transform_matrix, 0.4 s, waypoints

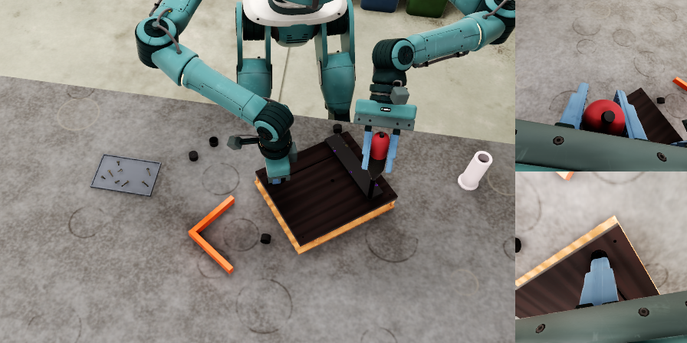R 531 -132 821, 0 5 -100, -100 -4 0, 0. L 623 48 988, 75 -19 -64, -32 -94 -9, 34. Base. Camera 1154 -239 1830, -54 6 -84, 10 100 0
right matrix: 0.036 -0.999 -0.004 0.531 -0.998 -0.036 0.054 -0.132 -0.054 0.002 -0.999 0.821; gripper: 0.000
left matrix: 0.587 -0.315 0.746 0.623 -0.271 -0.945 -0.186 0.048 0.763 -0.093 -0.640 0.988; gripper: 0.034
base: 0.000 0.000 0.000

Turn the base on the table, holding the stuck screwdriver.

right matrix: 0.028 -1.000 -0.001 0.530 -0.998 -0.028 0.050 -0.132 -0.050 -0.001 -0.999 0.812
left matrix: 0.592 -0.317 0.741 0.624 -0.275 -0.944 -0.184 0.049 0.758 -0.095 -0.646 0.987; gripper: 0.010
